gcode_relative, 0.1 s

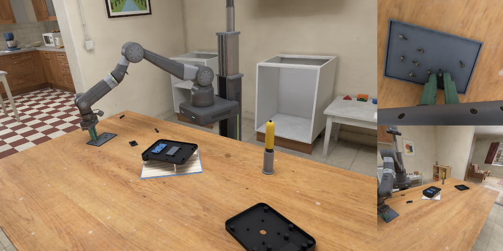R 719 -123 16, -7 6 -100, 64 77 0, 11. Base. Camera 931 1305 630, -46 -79 -40, -85 53 -8

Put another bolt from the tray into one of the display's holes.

G91 G1 X0.0 Y0.0 Z0.0 A0.0 B0.0 C0.0 S8.2
